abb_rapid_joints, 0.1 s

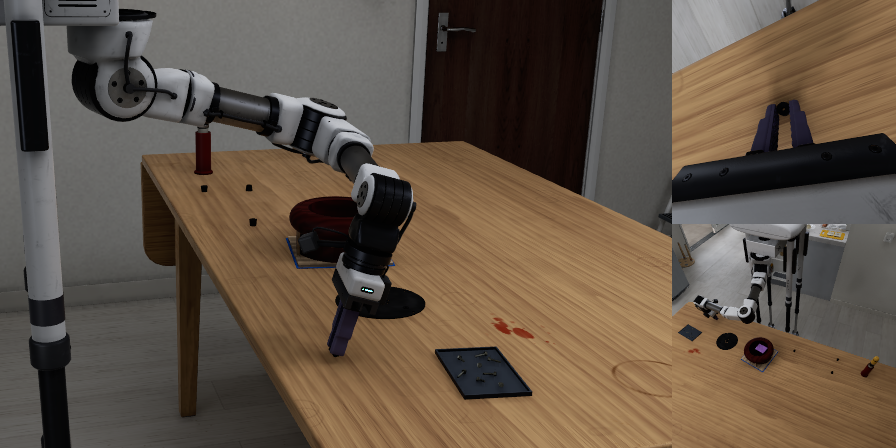R joints -15 76 99 111 90 87 93, 512 -297 784, -27 4 -96, 17 99 0, 15. Torso joints 644. Base. Camera 84 -1475 1347, 32 90 -29, 94 -33 3
MoveAbsJ [-14.6,76.0,99.2,110.6,90.3,87.2,93.0], vmax, fine, tool0;
g_MoveTo 15.0;
Set_torso [643.5];
Set_base [0.0,0.0,0.0];

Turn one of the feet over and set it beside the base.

MoveAbsJ [-14.9,78.4,101.2,117.1,98.8,85.0,86.3], vmax, fine, tool0;
g_MoveTo 10.0;
